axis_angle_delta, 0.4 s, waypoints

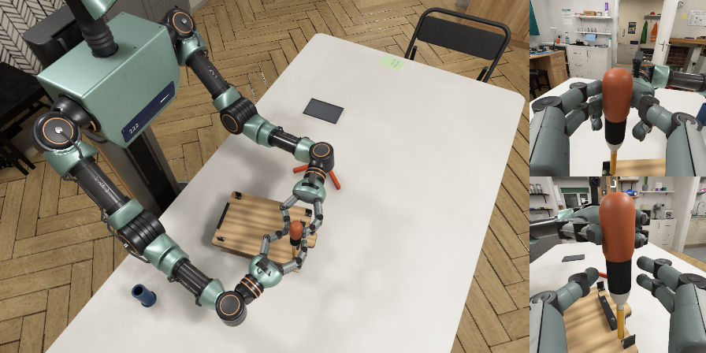R 665 -104 217, 19 98 -1, 98 -19 2, 44, tips 0 -31 145, 12 30 147, -12 30 147. L 666 -89 264, 16 -99 -2, -99 -16 1, 27, tips 0 22 144, 12 -23 146, -12 -23 146. Base. Camera 831 -444 1088, -32 46 -83, 86 51 -5

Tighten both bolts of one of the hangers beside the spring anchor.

right position: 1.7 -0.1 -0.3; rotation: 0.17 0.98 0.00 0.5; gripper: 4.4; thumb: 0.0 0.0 0.0; index: 0.0 0.0 0.0; middle: 0.0 0.0 0.0
left position: 1.4 -0.1 -0.4; gripper: 1.2; thumb: 0.0 -3.1 -1.5; index: 0.0 2.5 -1.0; middle: 0.0 2.6 -1.1
base: 0.0 0.0 0.0
